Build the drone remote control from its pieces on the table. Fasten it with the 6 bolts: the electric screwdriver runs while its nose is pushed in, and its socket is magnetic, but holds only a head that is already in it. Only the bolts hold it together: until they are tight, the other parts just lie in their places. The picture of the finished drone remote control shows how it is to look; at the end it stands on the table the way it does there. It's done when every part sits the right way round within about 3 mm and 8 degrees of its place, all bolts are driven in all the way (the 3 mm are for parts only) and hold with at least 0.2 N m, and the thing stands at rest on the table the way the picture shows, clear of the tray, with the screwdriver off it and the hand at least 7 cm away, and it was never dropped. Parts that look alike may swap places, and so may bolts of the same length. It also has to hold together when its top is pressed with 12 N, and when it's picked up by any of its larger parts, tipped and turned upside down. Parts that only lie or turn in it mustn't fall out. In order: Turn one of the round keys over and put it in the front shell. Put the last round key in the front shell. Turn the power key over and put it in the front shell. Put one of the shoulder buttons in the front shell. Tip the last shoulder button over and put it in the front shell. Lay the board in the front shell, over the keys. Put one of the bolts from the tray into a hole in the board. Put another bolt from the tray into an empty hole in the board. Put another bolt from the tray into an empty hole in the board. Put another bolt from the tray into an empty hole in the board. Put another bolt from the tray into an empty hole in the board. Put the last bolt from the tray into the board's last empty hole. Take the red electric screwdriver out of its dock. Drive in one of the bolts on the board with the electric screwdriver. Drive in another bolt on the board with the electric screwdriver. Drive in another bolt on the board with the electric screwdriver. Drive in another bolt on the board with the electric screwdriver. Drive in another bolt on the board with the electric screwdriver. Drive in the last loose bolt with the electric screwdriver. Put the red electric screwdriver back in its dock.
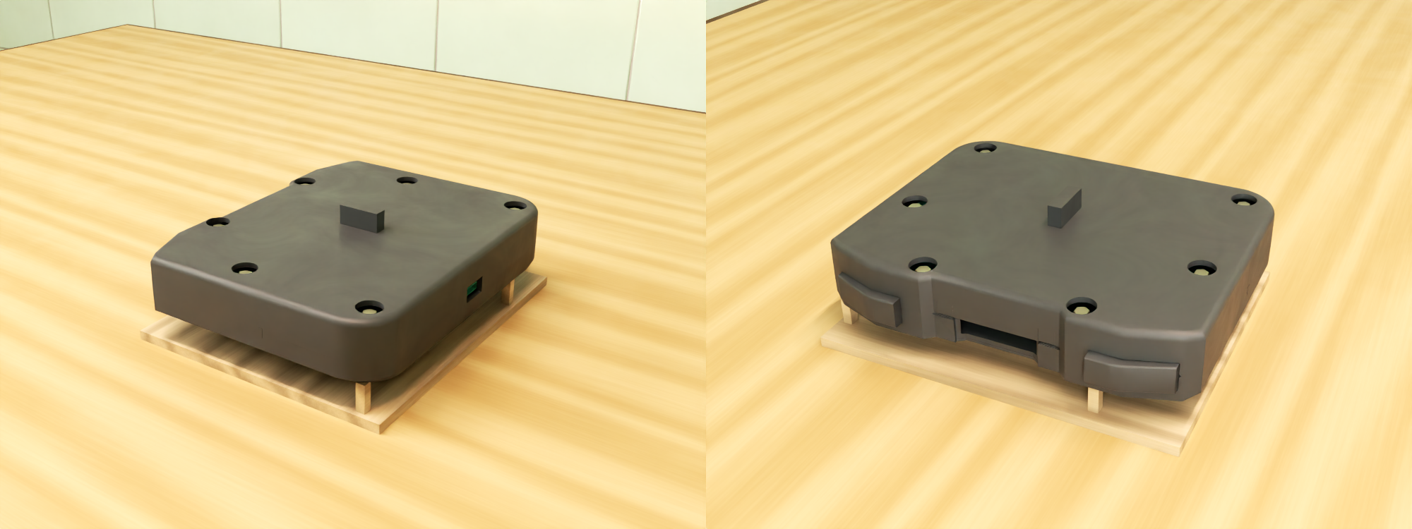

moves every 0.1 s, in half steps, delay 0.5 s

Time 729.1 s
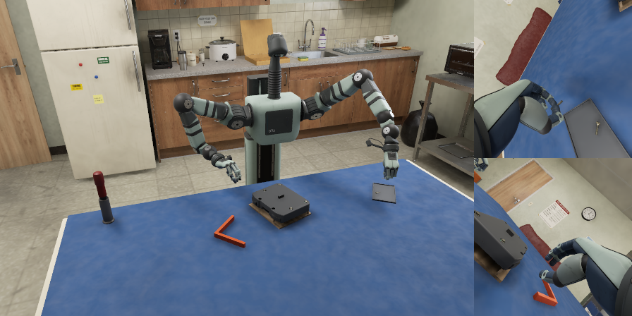C526 R491684573539572443541431441018t513524605i520555605m505554606r492534556e435614623 L651688571499600499514501599000t515466590i516454591m506463557r491465552e641599652

B515473500
B508486500
L505498507500500502500
hold
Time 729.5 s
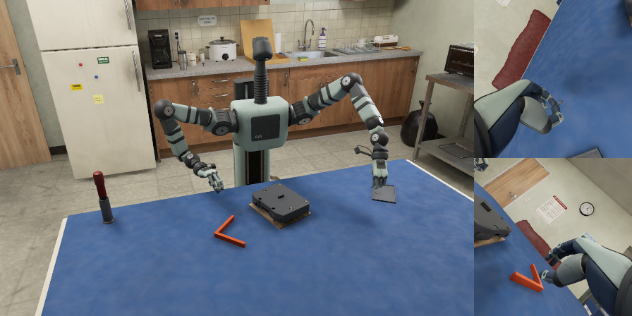C526 R472685555540572443541431440018t513524605i520555605m505554606r492534556e418614608 L632688553500600500515500599000t515466590i516454591m506463557r491465552e625599636

hold
hold
hold
hold
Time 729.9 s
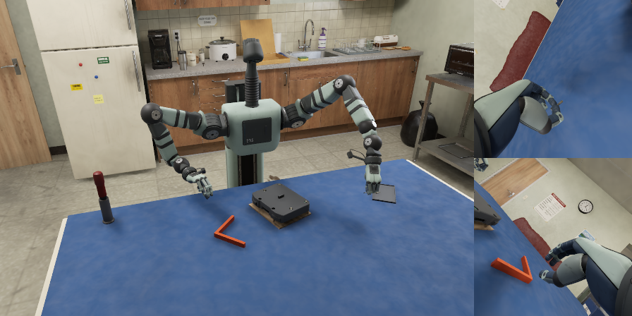C526 R464685547540572443541431440018t513524605i520555605m505554606r492534556e408614598 L624687545500600500515500599000t515466590i516454591m506463557r491465552e614599627

hold
hold
hold
hold
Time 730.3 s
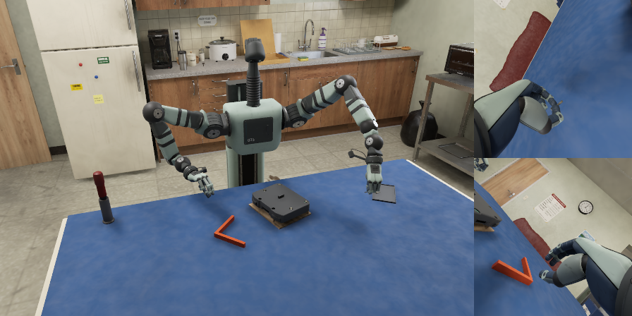C526 R465685548539572443541431441018t513524605i520555605m505554606r492534556e408614598 L625688545499600500515500599000t515466590i516454591m506463557r491465552e615599626

hold
hold
hold
hold
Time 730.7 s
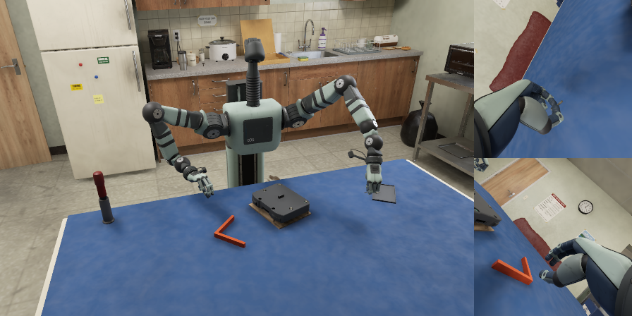C526 R465685548539572443541431440018t513524605i520555605m505554606r492534556e408614598 L625687545499600500515500599000t515466590i516454591m506463557r491465552e614599626

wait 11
R504496496500496500500 L494498501500504498500
R513494487502490500500 L484496500498514496500
R525490472502484502500 L472492499497524492500
R536486457502476504500 L466492499497532490500
R543486448504470504500 L462492498497534490500
R548484442506466505500 L460494498495536489500
R550484440504464504500 L458492498493536489500
R554484439504464504500 L458492500493536489500
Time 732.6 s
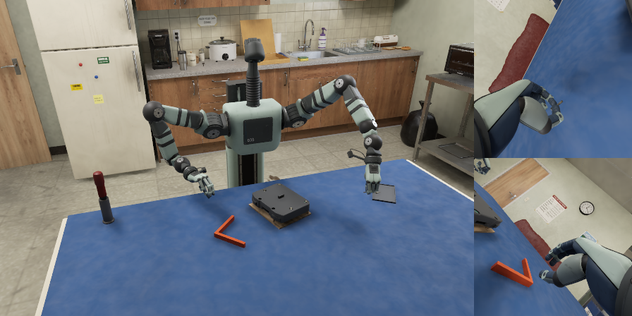C526 R466684546541573445543431442018t513524605i520555605m505554606r492534556e409613597 L623687545501600500519500598000t515466590i516454591m506463557r491465552e614599626

R556486437504466504500 L460494500493536489500
R558488435502466504500 L460494500493534491500
R558492435501466506500 L460496500493534493500
R561494433501466506500 L460494500491536493500
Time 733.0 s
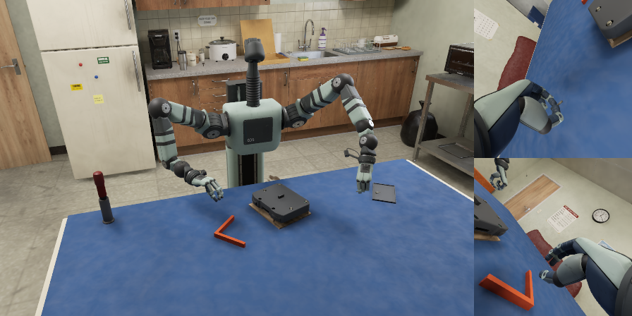C526 R476682535550575457557434451018t513524605i520555605m505554606r492534556e418608591 L615686544509600495543500590000t515466590i516454591m506463557r491465552e611597624

R562498436500470504500 L464494503491534491500
R560506435500474504500 L464494501491532493500
R552514441500478504500e545606454 L462494500490532495500
R543522452498488502500 L462496498490534495500
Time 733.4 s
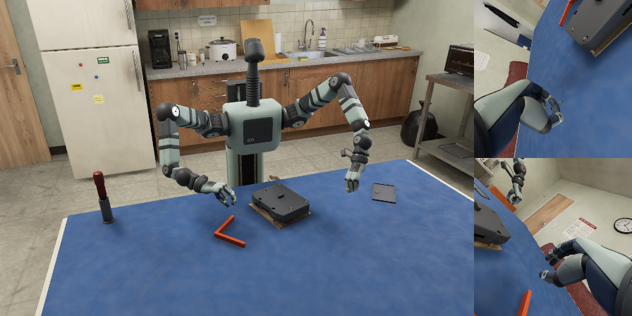C526 R488679521557578474571437467018t513524605i520555605m505554606r492534556e427611580 L606684543514598487566501575000t515466590i516454591m506463557r491465552e607595623

R529528465498496500500 L460494500488536495500
R520526482 L460494500488534495500
R509520495 L460496500488534497500
R502508500 L460496500488536499500
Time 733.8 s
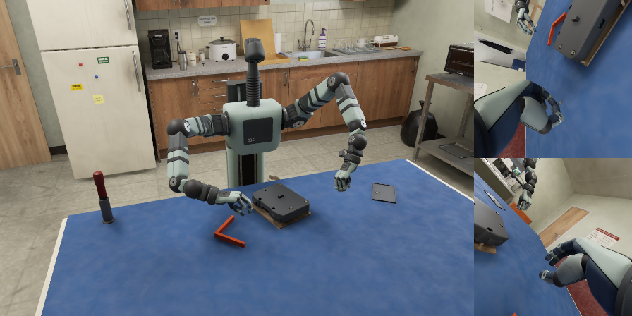C526 R502680507558581489579441484018t513524605i520555605m505554606r492534556e439626568 L598683542515596476583501555000t515466590i516454591m506463557r491465552e605594621

L458496500488536499500
L460496500488534499500
L460496500488534501500
L460496500488536501500
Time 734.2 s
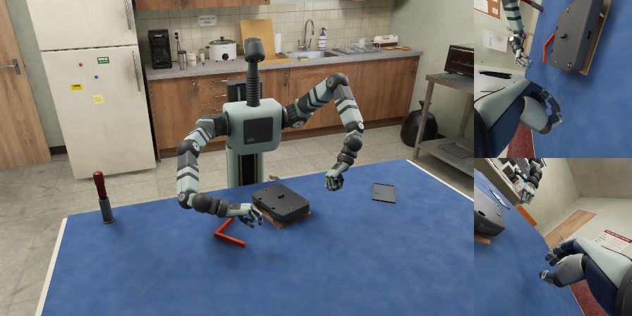C526 R509686498558581493581442489018t513524605i520555605m505554606r492534556e446643563 L589682541511593465595501531000t515466590i516454591m506463557r491465552e603595619

L460496498486536501500
L458496498488534503500t499499499
L458496496488534503500
L458496496488534503500
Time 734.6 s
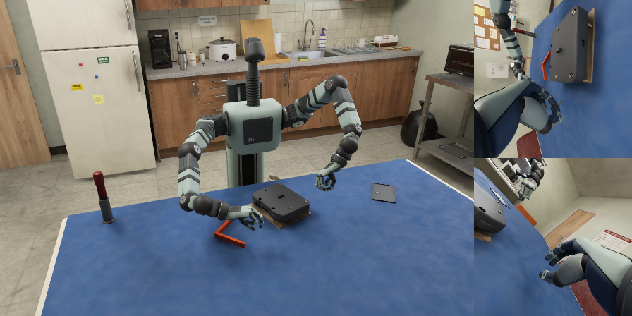C526 R510687498558581493581442489018t513524605i520555605m505554606r492534556e447645563 L579682541501589455600501504000t515466590i516454591m506463557r491465552e602596616

L458496496487536505500
L456498496489536507500
L454498498489534507500t500499500
L454498498489534507500
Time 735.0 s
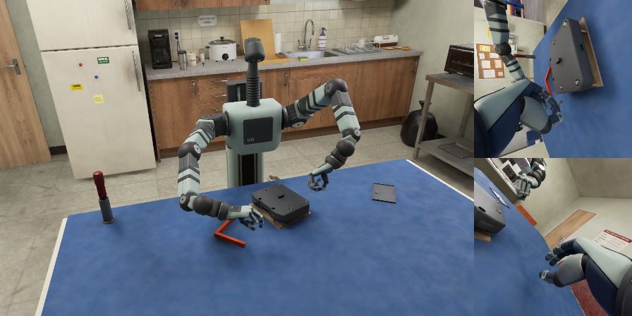C526 R510687498558581492581442489018t513524605i520555605m505554606r492534556e447645563 L570681540487584448597501477000t515466590i516454591m506463557r491465552e600599612

L452498497489534507500
L450500495489534507500
L448502495491536509500
L448504495491536509500
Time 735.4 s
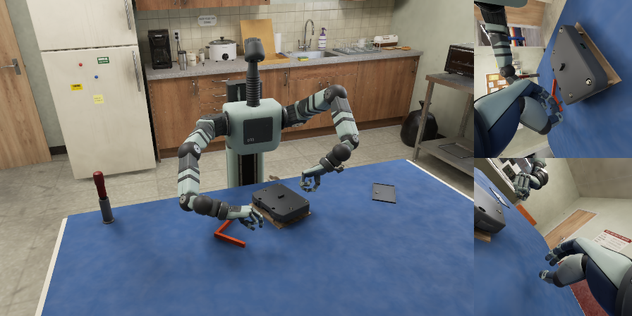C526 R510687498558581492581442489018t513524605i520555605m505554606r492534556e447645563 L559680538470579447588501452000t515466590i516454591m506463557r491465552e599605607

L448506495493534509500
L438506496493532509500
L436510496493528509500
L438518496495520508500
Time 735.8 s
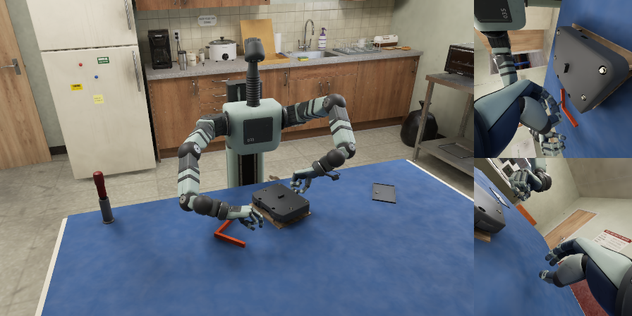C526 R509687498558581492581442489018t513524605i520555605m505554606r492534556e447645563 L548680537452573451572500431000t515466590i516454591m506463557r491465552e597614600

L448526497498510504500
L466528501500504502500
L482522502
L494510503
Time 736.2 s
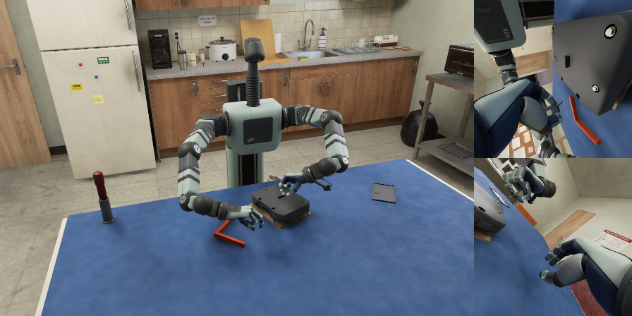C526 R510687498558581492581442489018t513524605i520555605m505554606r492534556e447645563 L535681536435566462551500414000t515466590i516454591m506463557r491465552e592629593

hold
hold
hold
hold
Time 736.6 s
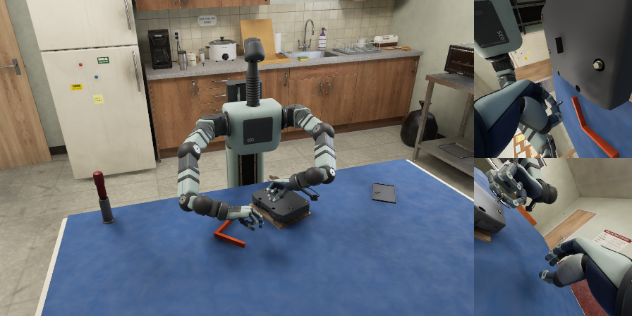C526 R509687498558581492580442489018t513524605i520555605m505554606r492534556e447645563 L524686534430563468542501409000t515466590i516454591m506463557r491465552e585640589

hold
hold
Li500501500
hold
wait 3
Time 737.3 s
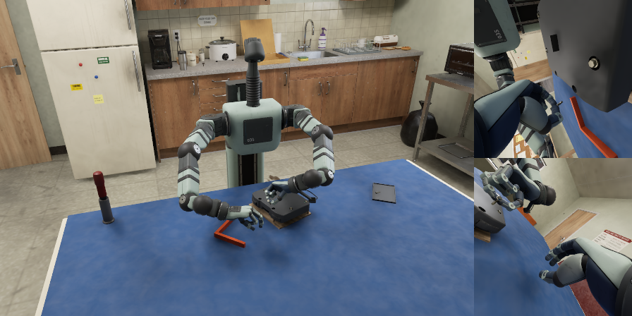C526 R509687498558581492580442489018t513524605i520555605m505554606r492534556e447645563 L523688534429563468542501409000t515466590i516454591m506463557r491465552e584641589

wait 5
Lt501499499
hold
hold
Li500502499
Lt500499500
hold
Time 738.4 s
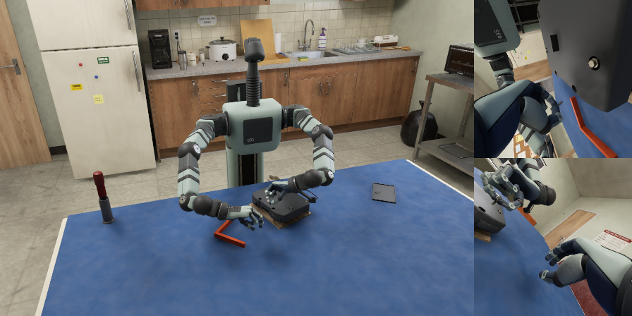C526 R509687498558581492580442489018t513524605i520555605m505554606r492534556e447645563 L523688534429563468542501409000t515466590i516454591m506463557r491465552e584641589

hold
hold
hold
hold
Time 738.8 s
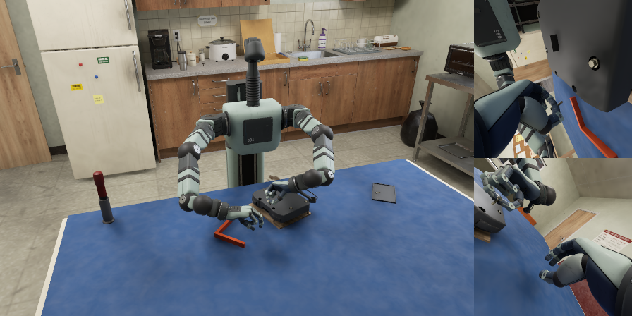C526 R509687498558581492580442489018t513524605i520555605m505554606r492534556e447645563 L523688534429563468542501409000t515466590i516454591m506463557r491465552e584641589

hold
hold
hold
hold
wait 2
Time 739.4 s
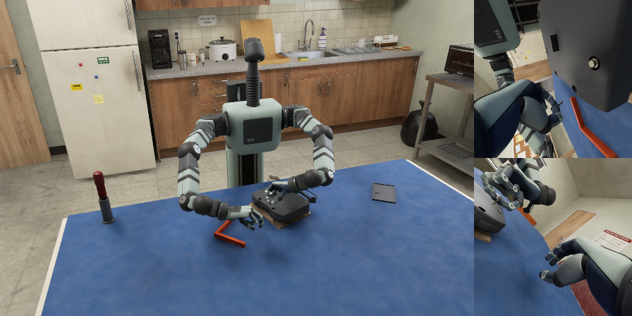C526 R509687498558581492580442489018t513524605i520555605m505554606r492534556e447645563 L523688534429563468542501409000t515467590i516455591m506463557r491465552e584641589

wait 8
L503502506
L507510509
L513516513
L515520515
L513518513498500498500
L507516509
L503512506
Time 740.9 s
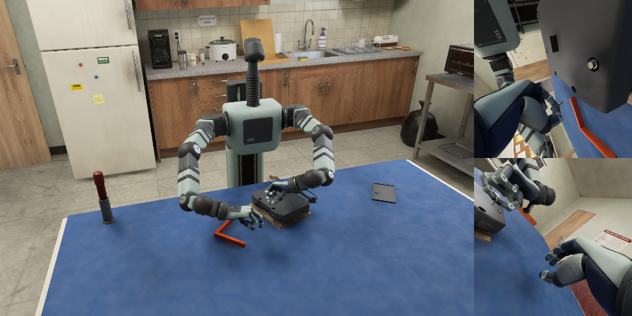C526 R509687498558581492580442489018t513524605i520555605m505554606r492534556e447645563 L523688534429563468542501409000t515467590i516455591m506463557r491465552e584641589

L503512506
L504508504
L502504504
hold
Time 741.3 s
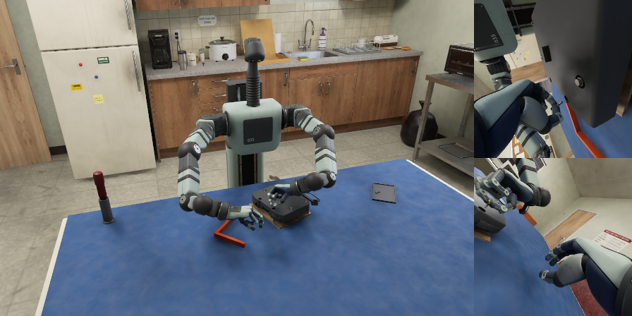C526 R509687498558581492580442489018t513524605i520555605m505554606r492534556e447645563 L526693536430564468542500409000t515467590i516455591m506463557r491465552e585641589

hold
hold
L502498504
hold
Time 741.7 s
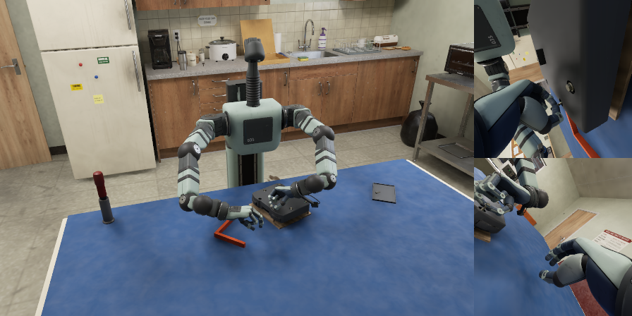C526 R509687498558581492580442489018t513524605i520555605m505554606r492534556e447645563 L526695537430564468542500409000t515467590i516455591m506463557r491465552e585642589

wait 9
L500500504
L500502504500500502500
L500502504
L502502504
L502502504
L500502504500500502500
L502500504500500504500
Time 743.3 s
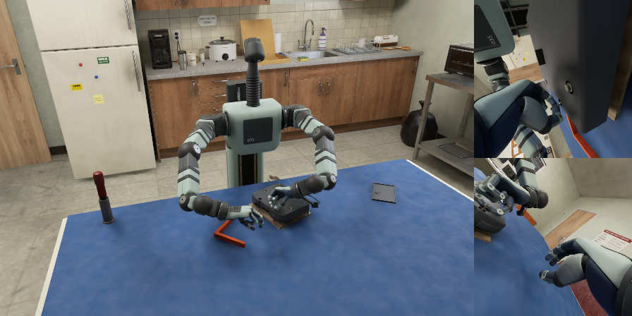C526 R509687498558581492580442489018t513524605i520555605m505554606r492534556e447645563 L526695536430564468542500409000t515467590i516455591m506463557r491465552e585643589

L504500504497500508500
L504500504493500511500
L504500504493500513500
L501498506493500515500
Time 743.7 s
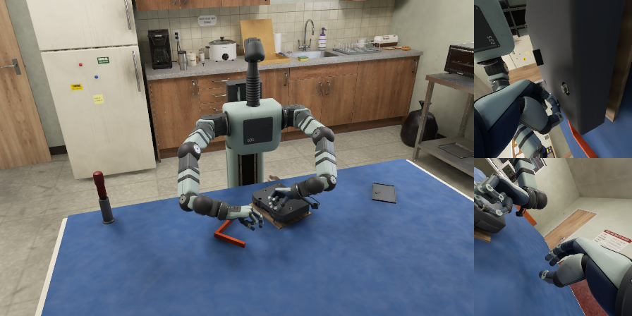C526 R509687498558581492580442489018t513524605i520555605m505554606r492534556e447645563 L526696536429563468542500409000t515467590i516455591m506463557r491465552e585644589

L501498506493500515500
L503500506493500515500
L503500506493500515500e514522505
L503500506493500515500
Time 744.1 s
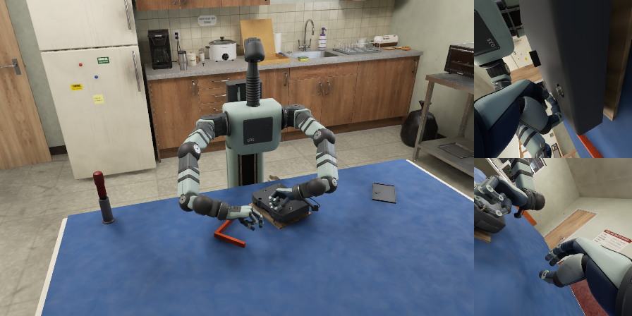C526 R509687498558581492580442489018t513524605i520555605m505554606r492534556e447645563 L526696536425557466542500409000t515467590i516455591m506463557r491465552e587646590

L503500506493500513500
L501500506495500514500
L502498504495500510500i500501500
L502498504497500506500t501500500i500501500
